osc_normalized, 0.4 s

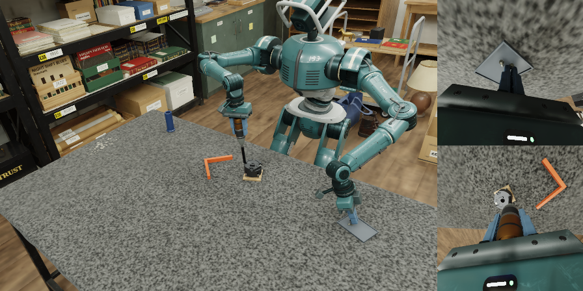R 484 -68 978, -1 10 -99, 21 -97 -10, 38. L 493 427 778, -9 37 -93, -97 -22 0, 3. Base. Camera 1412 636 1671, -63 -56 -54, -63 78 -7

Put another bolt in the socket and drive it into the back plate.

[-0.024, 0.101, -0.001, -0.142, -0.036, 0.001, 1.00, 0.000, 0.000, 0.000, 0.000, 0.000, 0.000, 0.99, 0.000, 0.000, 0.000]
